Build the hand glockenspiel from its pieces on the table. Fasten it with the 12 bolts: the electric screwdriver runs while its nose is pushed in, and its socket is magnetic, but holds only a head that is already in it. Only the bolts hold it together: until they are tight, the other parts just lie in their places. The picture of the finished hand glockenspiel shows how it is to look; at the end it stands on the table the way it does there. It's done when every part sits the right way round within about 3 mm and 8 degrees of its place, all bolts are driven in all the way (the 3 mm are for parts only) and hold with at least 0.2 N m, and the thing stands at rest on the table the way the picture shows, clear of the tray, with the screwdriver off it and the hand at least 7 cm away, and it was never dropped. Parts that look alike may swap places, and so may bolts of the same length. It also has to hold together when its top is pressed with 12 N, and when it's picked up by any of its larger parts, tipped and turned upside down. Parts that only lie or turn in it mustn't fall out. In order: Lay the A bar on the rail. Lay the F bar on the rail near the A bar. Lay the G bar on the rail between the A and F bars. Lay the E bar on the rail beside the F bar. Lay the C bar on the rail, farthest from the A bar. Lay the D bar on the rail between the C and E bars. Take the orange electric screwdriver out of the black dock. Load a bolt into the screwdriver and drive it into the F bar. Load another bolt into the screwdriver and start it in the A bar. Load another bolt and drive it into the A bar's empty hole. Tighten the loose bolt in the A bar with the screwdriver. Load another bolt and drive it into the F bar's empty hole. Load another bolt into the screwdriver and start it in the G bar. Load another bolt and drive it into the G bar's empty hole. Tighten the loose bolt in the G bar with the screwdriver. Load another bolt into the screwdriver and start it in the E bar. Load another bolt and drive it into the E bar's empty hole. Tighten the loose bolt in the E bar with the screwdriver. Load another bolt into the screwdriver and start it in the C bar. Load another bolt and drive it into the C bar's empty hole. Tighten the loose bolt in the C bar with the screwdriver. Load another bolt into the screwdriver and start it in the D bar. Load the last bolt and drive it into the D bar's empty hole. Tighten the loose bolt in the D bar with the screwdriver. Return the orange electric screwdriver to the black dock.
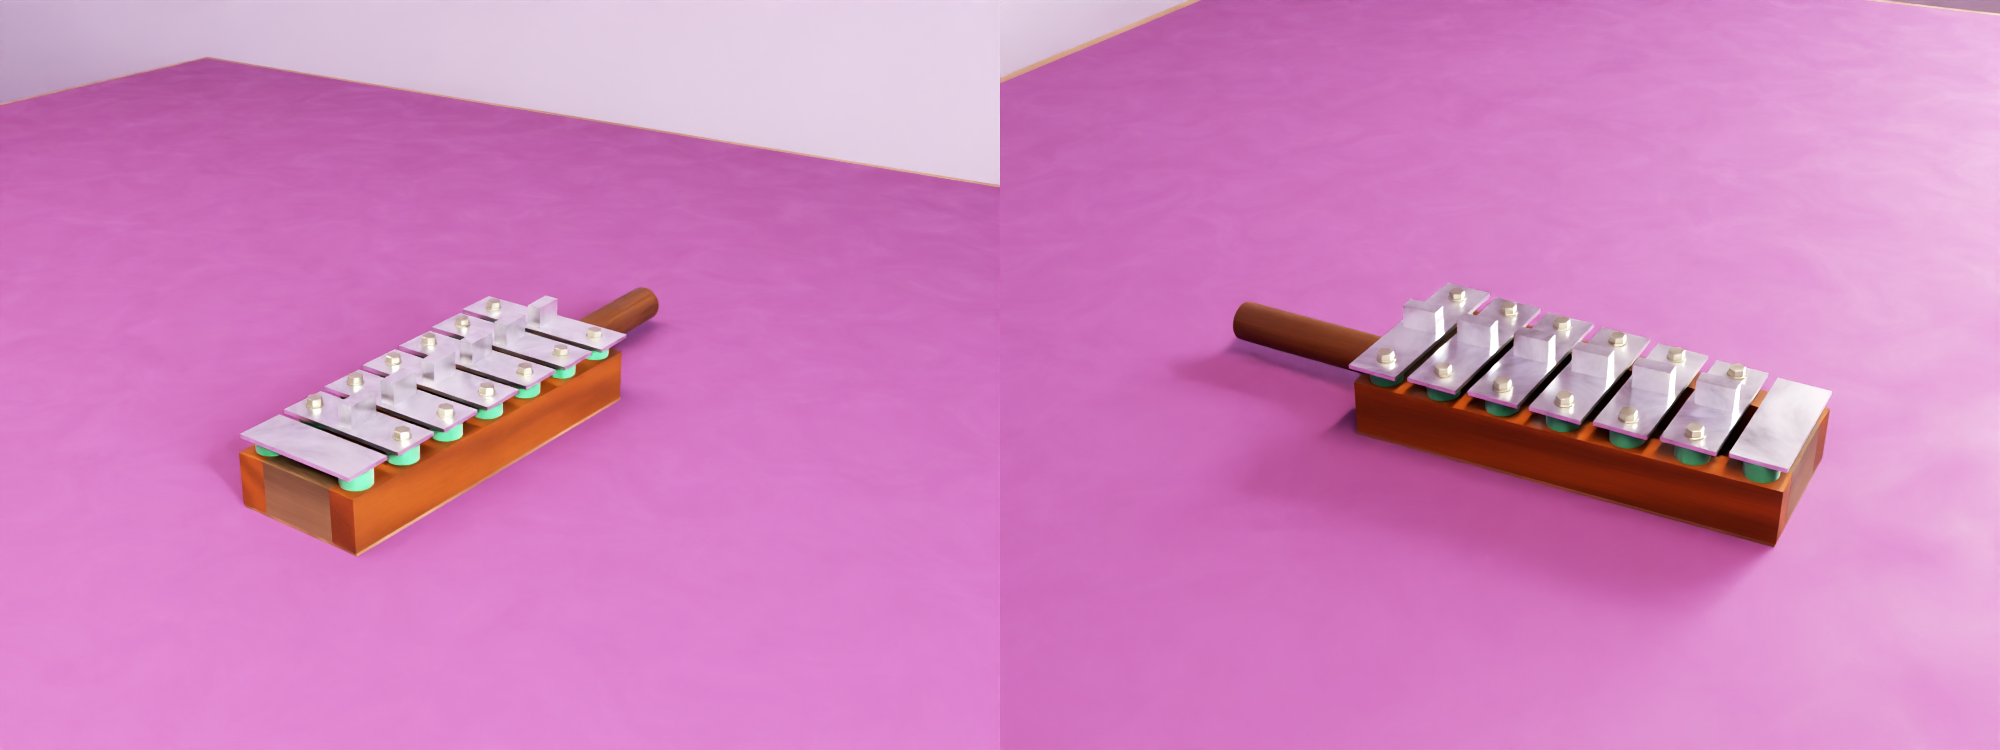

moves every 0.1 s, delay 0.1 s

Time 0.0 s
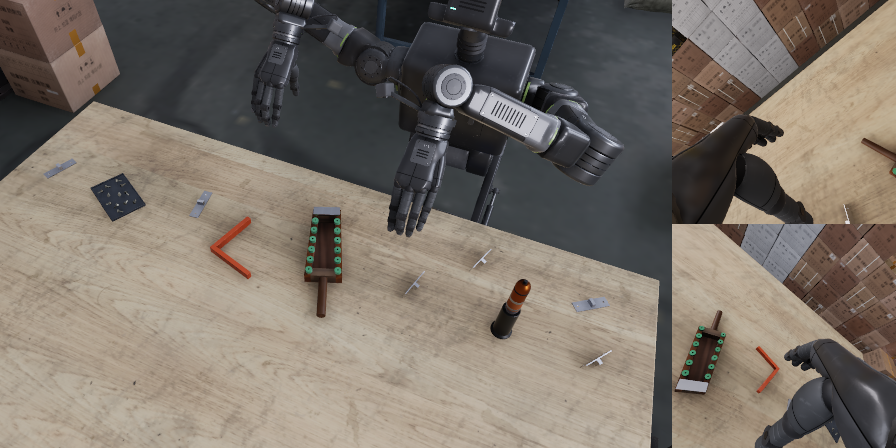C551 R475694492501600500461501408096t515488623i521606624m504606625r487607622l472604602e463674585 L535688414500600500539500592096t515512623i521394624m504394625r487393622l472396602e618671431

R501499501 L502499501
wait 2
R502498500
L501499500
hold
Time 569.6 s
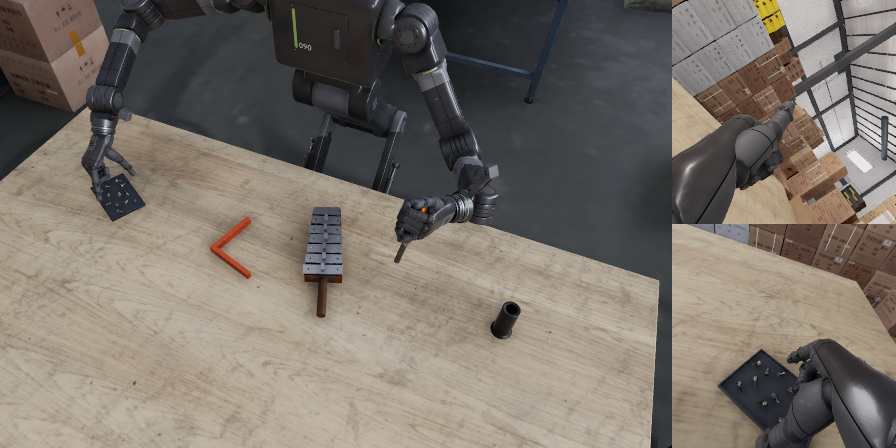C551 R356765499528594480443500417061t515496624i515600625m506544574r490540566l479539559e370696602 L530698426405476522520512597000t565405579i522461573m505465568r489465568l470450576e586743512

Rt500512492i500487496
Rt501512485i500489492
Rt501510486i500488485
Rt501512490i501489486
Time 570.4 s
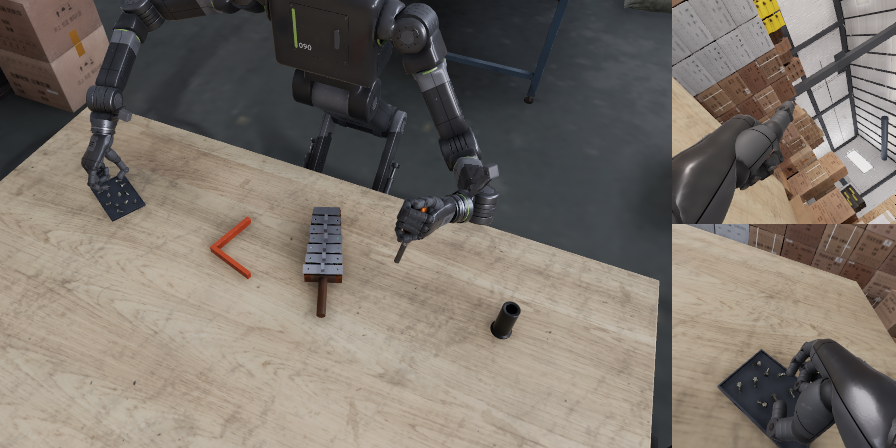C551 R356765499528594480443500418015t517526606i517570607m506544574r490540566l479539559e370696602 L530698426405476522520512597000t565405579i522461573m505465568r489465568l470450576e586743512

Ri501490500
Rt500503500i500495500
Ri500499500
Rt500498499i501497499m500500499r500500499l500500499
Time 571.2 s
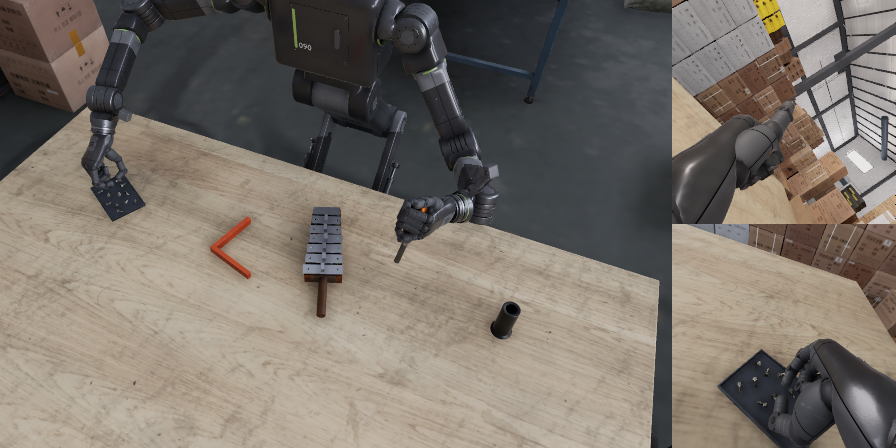C551 R356765499528594480443500418005t517530605i519556607m507544571r490540563l479539556e370696602 L530698426405476522520512597000t565405579i522461573m505465568r489465568l470450576e586743512

Rm500500497l500501498
Rm500500497r500501498
Rt500500501i499503501m500500504r500500504l500499503
Rt500503501m500501504l500500503
Ri499503501l500500503
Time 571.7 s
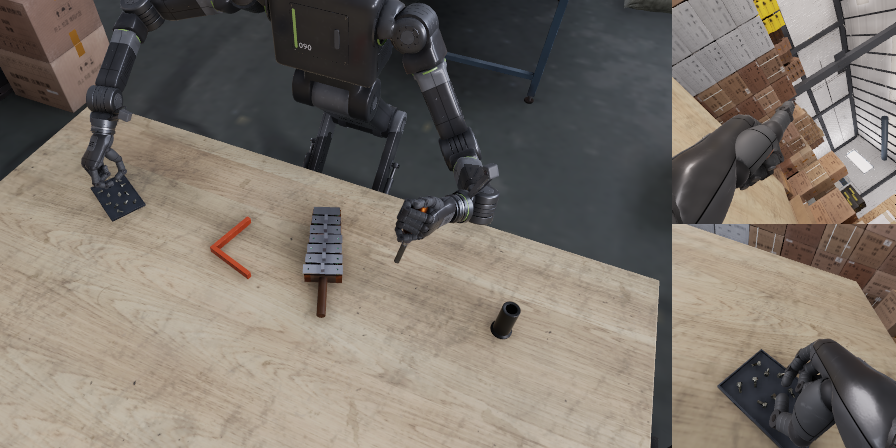C551 R356765499528594480443500418004t517532606i519558607m507543570r490540562l479540556e370696602 L530698426405476522520512597000t565405579i522461573m505465568r489465568l470450576e586743512

Rt500502500m500500502r500500503l500499503
R500501500l500499502
R500503500t500499500i500501500
R501509500m500500502
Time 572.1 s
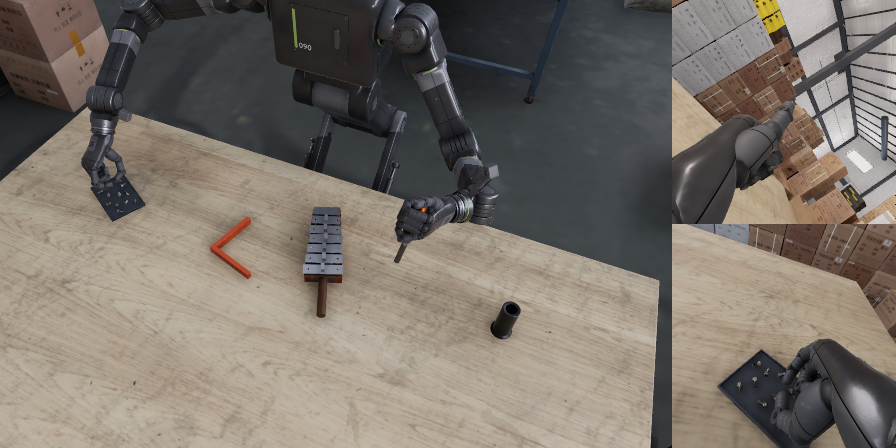C551 R356766499528594480443500417003t517534606i518560608m507544573r490540566l479539559e370696602 L530698426405476522520512597000t565405579i522461573m505465568r489465568l470450576e586743512

R501513500501501500500
R500516499
R499515499
R500511499
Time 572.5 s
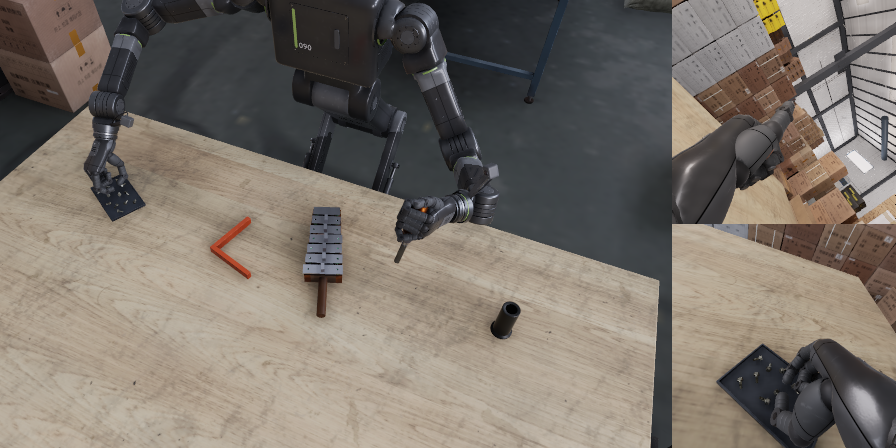C551 R356772498528594481443500418004t517533606i518561608m507544575r490540566l479539559e371700600 L530698426405476522520512597000t565405579i522461573m505465568r489465568l470450576e586743512

R500506500
hold
hold
hold
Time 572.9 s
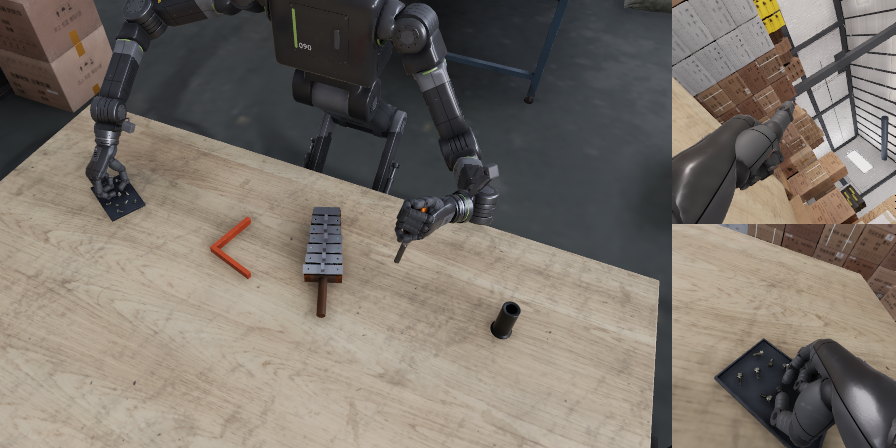C551 R356774498528594481443500418004t517533607i518561608m507544575r490540566l479539559e371701600 L530698426405476522520512597000t565405579i522461573m505465568r489465568l470450576e586743512

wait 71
R500500501
R499501501
R499503502
R500505501499501500500
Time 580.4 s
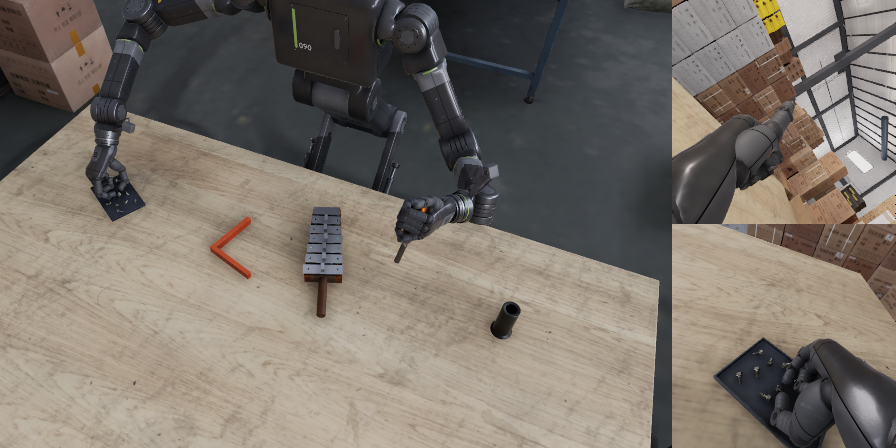C551 R356775499528594481443500418004t517533607i518561608m507544575r490540566l479539559e371701600 L530698426405476522520512597000t565405579i522461573m505465568r489465568l470450576e586743512

R501506500
R501504500
R500502500
hold
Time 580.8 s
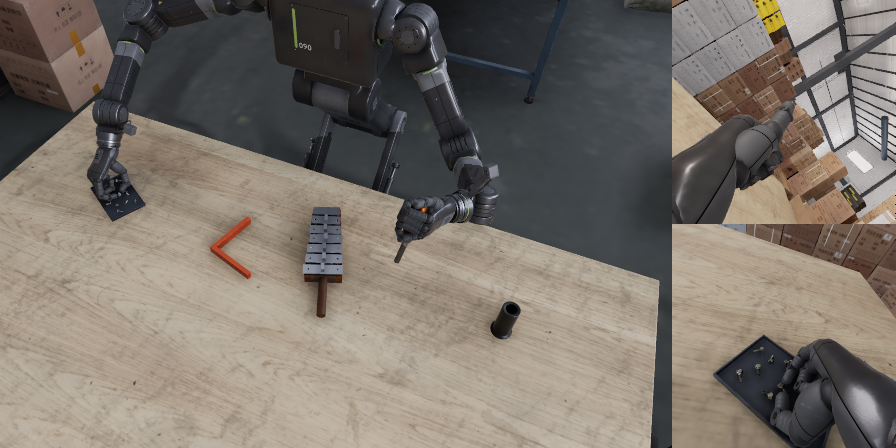C551 R356776499528594479442500419004t518534606i518561608m507544575r490540566l479539559e371702600 L530698426405476522520512597000t565405579i522461573m505465568r489465568l470450576e586743512

Rt500503500i500497500
Rt500505500i501495500
hold
Ri501495500
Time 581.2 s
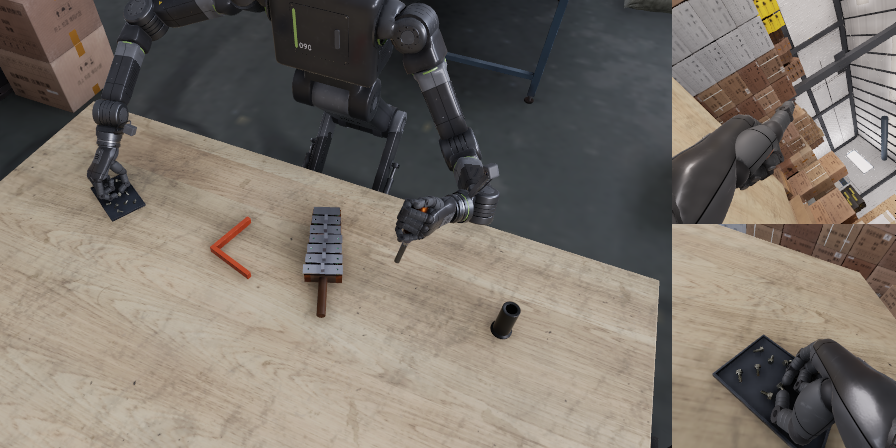C551 R356776498528594479442499419000t518538606i519556608m507544575r490540566l479539559e371702600 L530698426405476522520512597000t565405579i522461573m505465568r489465568l470450576e586743512

Ri500495500
hold
Rt499501501i500497500
Rt500499499i500499499m500500499r500500499
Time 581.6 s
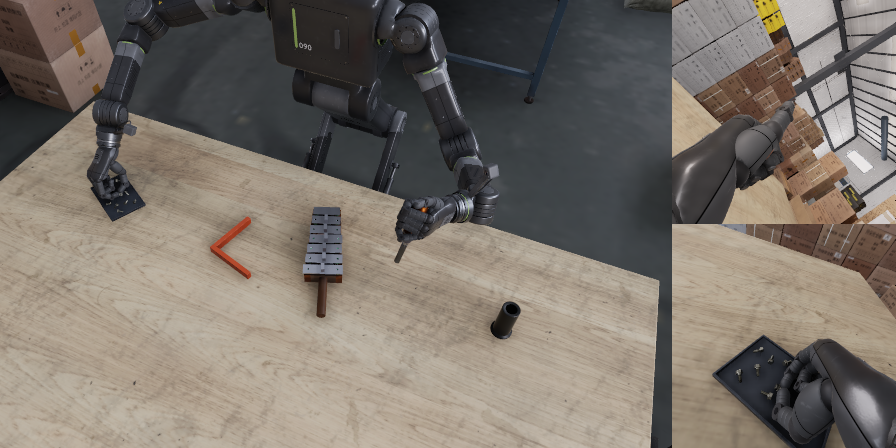C551 R356776498528594479442499419000t518538606i519553608m507544575r490540566l479539559e371702600 L530698426405476522520512597000t565405579i522461573m505465568r489465568l470450576e586743512

Rt500501498i501497498m500500497r500500497l500500498
R501500501l501500497
R500497501t500503499i501497499m500500497r500500497
R500494501i500497499m500500497r500500497l501501497
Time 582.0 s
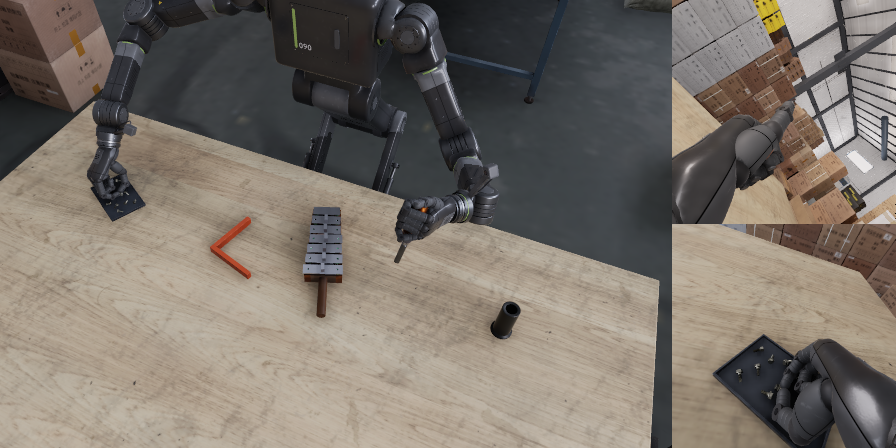C551 R356776499528594480442500418000t518538605i520552607m507544572r491540563l479539557e371702600 L530698426405476522520512597000t565405579i522461573m505465568r489465568l470450576e586743512

R500492500m500500497
R500493500m500500497r500500497l500500498
R500495499m500500497r500500497l500500498
Rm500500497
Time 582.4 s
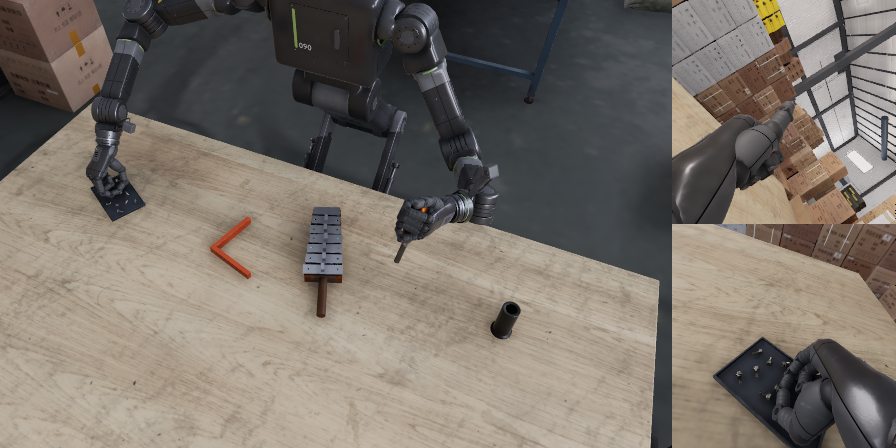C551 R356774499528594480442500419000t518538606i519552608m507544568r491540560l479540554e371701600 L530698426405476522520512597000t565405579i522461573m505465568r489465568l470450576e586743512

Rt501504498m500500497r499501498
Rm500501498l500501499
hold
Rt500504499r500501499l500501499
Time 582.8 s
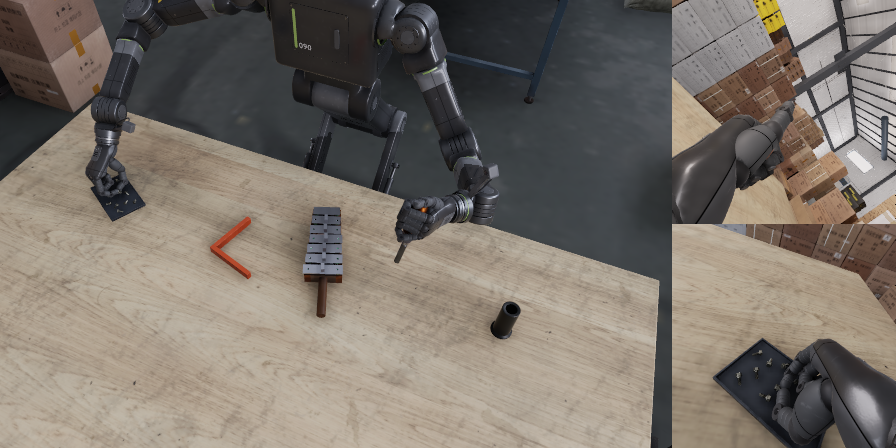C551 R356774499528594480442500419000t518538606i519552608m507545565r490541558l479541553e371701600 L530698426405476522520512597000t565405579i522461573m505465568r489465568l470450576e586743512

Rr500502499
hold
Ri501496498
hold
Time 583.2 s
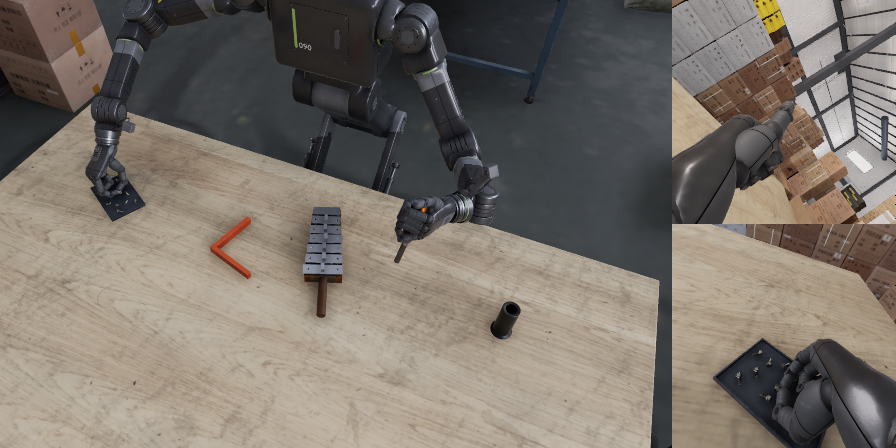C551 R356774498528594480442500418000t518538606i519552608m507545565r490542557l479541552e371701600 L530698426405476522520512597000t565405579i522461573m505465568r489465568l470450576e586743512

hold
hold
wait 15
Rt501503498
hold
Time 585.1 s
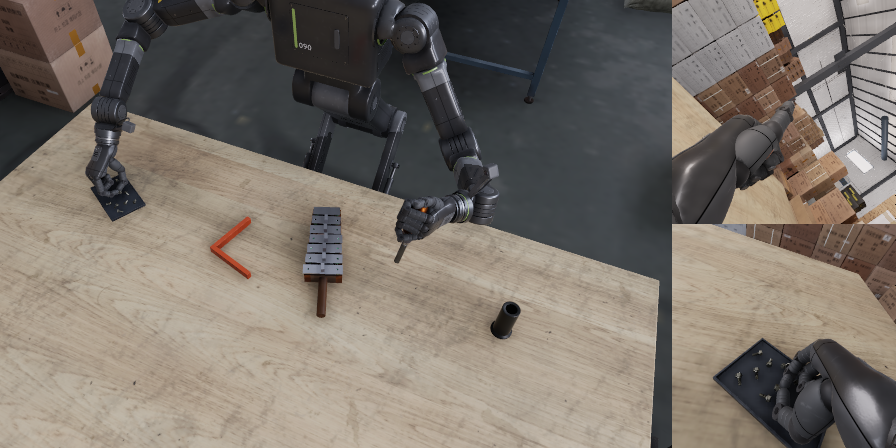C551 R356774499528594480442500418000t518538606i519552608m507545565r490542557l479541552e371701600 L530698426405476522520512597000t565405579i522461573m505465568r489465568l470450576e586743512

hold
hold
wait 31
R501497501 L498498501500501499500
R503493500 L493497502500503499500
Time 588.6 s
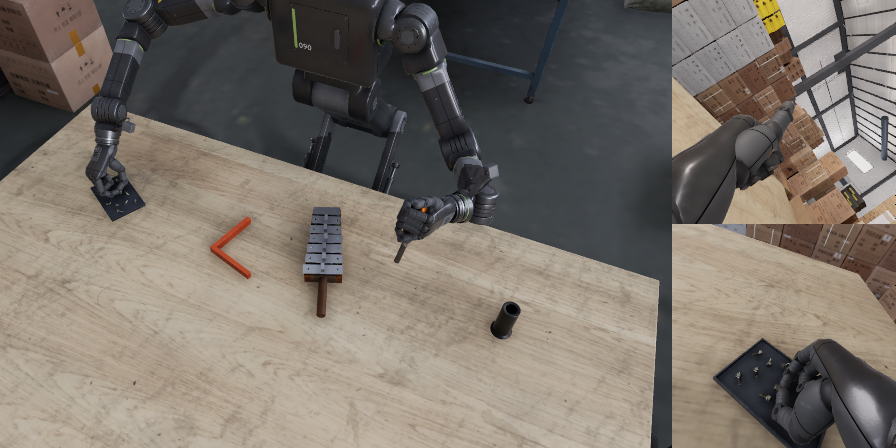C551 R356774499528594480442500418000t518538606i520552608m507545565r490542557l479541552e371700600 L530698426405476522520512597000t565405579i522461573m505465568r489465568l470450576e586743511

R507488499499499498500 L485495504499506498500
R515483495497499494500t501504498i500497498 L474494506499510497500
R524479492495498490500 L463493508499514496500
R533477488493497487500 L455492510499517496500
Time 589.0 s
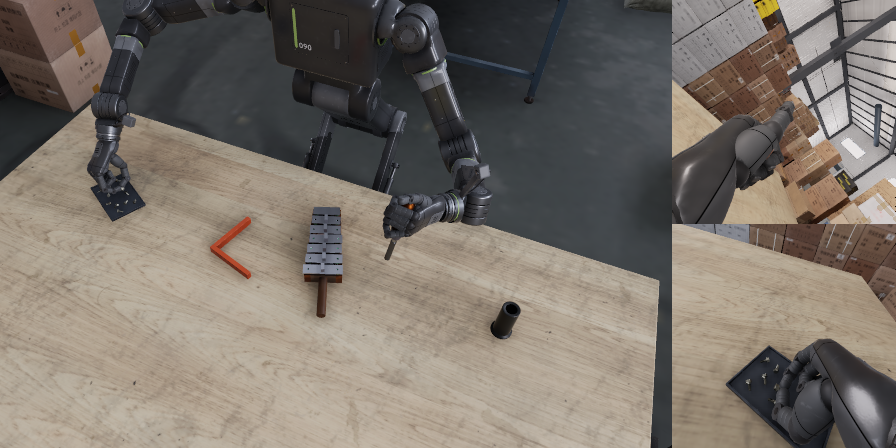C551 R362768497535591477443501418000t518538606i519552608m507545565r490542557l479541552e371698602 L520697429408480535533512594000t565405579i522461573m505465568r489465568l470450576e584741506

R539477486492496484500 L450492511498518495500
R542477484492496483500 L448493510498519495500
R544477484491496482500 L446494510498519495500
R545479483491496482500 L445494511499519495500
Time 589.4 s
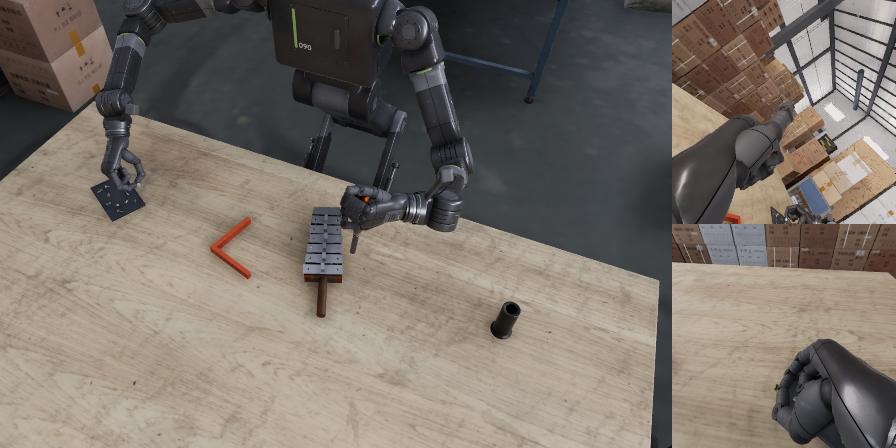C551 R381757489559575468449504414000t518538606i519552608m507545565r490542557l479541552e371700601 L497694435422486561560511579000t565405579i522461573m505465568r489466568l470450576e575737494

R545481483491496483500 L446494512499519494500
R547483482491496483500e503515490 L451494512498517495500
R549486482492496483500 L461494510498514496500
R551488481492496482500 L473495508499510497500
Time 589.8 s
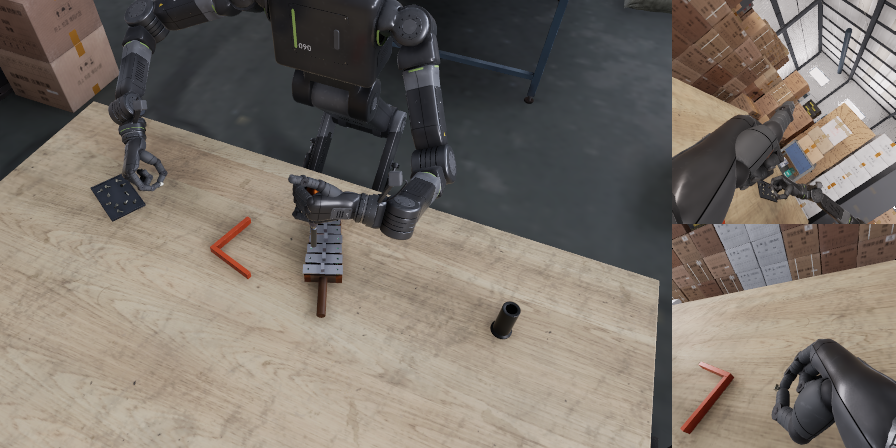C551 R398751482574557465454505411000t518538606i519552608m507545565r490542557l479541552e372706598 L480693439436491577576508564000t565405579i522461573m505465568r489466568l470450576e561731483

R552489481491497482500 L484496505499506498500
R551492481491497483500 L494498503
R550492481491496483500
R551493481491496482500
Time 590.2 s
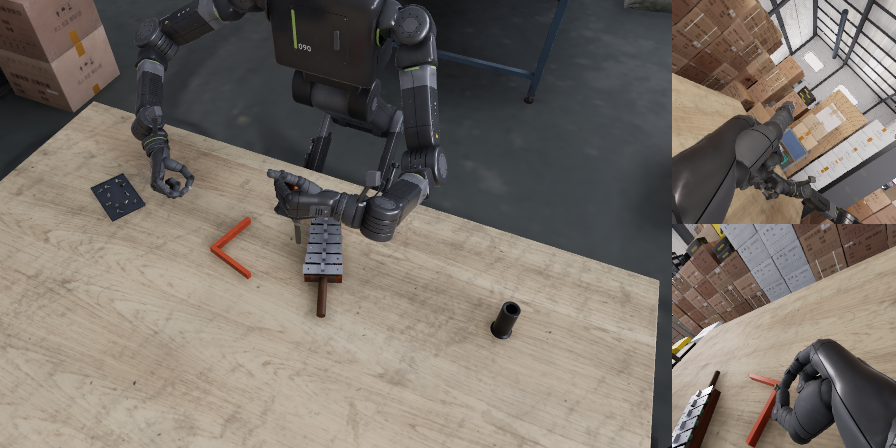C551 R419746474587533464460504408000t518538606i519552608m507545565r490542557l479541552e379720591 L476692441441493580580507560000t565405579i522461573m505465568r489466568l470450576e557729481

R551494482491497483500
R550493482491497483500
R550493481491496483500e544541478
R551495480491496483500t500504498
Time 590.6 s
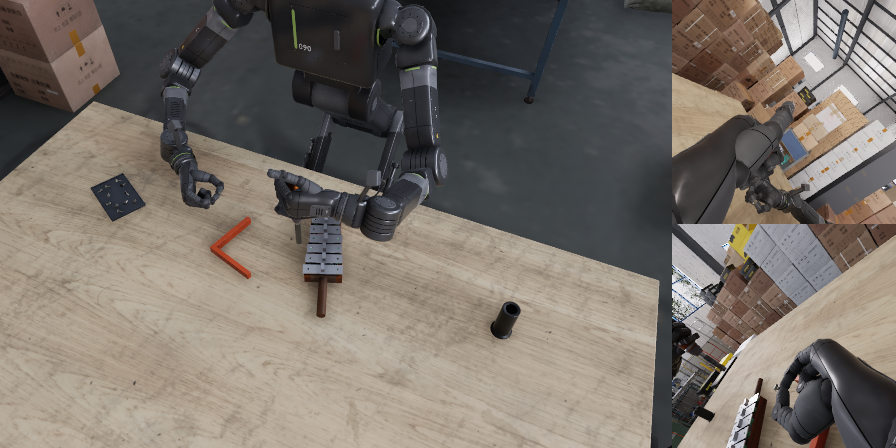C551 R442742465594503467467501406000t518538606i519552608m507545565r490542557l479541552e395738583 L476692441440493580580507560000t565405579i522461573m505465568r489466568l470450576e558729481

R550497481491497483500
R545498484492497485500
R536497487494498488500
R527496490496498491500
